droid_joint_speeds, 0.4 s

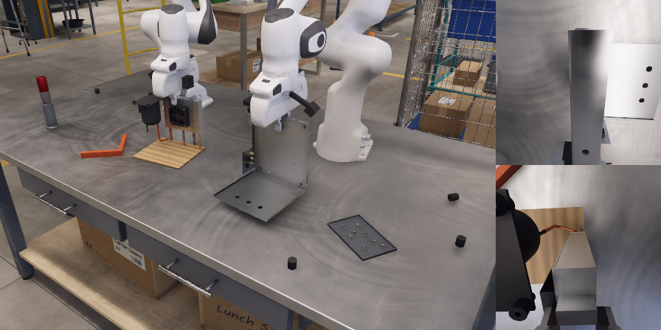R joints 22 -14 25 161 10 32 -59, 320 -101 929, 1 -1 -100, -99 -12 0, 26. L joints 15 -26 -9 165 -5 46 -83, 374 322 963, -9 1 -100, 99 -6 -9, 4. Camera 1266 853 1408, -71 -51 -48, -58 81 0

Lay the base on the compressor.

[0.00, 0.01, 0.01, 0.00, -0.01, -0.01, 0.02, 0.25, 0.00, 0.00, 0.00, 0.00, 0.00, 0.00, 0.00, 1.00]
